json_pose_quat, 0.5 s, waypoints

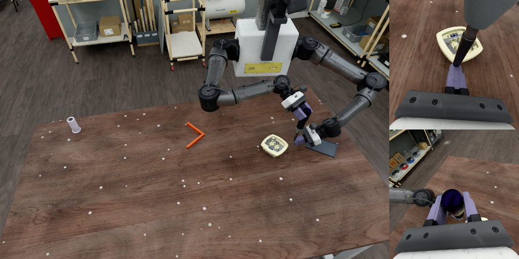R 502 101 1018, 70 58 -43, 64 -77 1, 37. L 503 119 818, 9 -87 -49, -99 -11 0, 0. Base. Camera 1287 -385 1824, -66 -1 -75, 1 100 -2
{"right": {"position": [0.502, 0.101, 1.018], "rotation": [0.180, -0.794, -0.290, -0.504], "gripper": 0.037}, "left": {"position": [0.503, 0.119, 0.818], "rotation": [0.339, 0.641, -0.576, 0.377], "gripper": 0.000}, "base": [0.000, 0.000, 0.000]}

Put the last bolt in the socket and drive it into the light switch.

{"right": {"position": [0.502, 0.101, 1.019], "rotation": [0.182, -0.794, -0.289, -0.502], "gripper": 0.027}, "left": {"position": [0.500, 0.119, 0.820], "rotation": [0.328, 0.658, -0.555, 0.390]}}
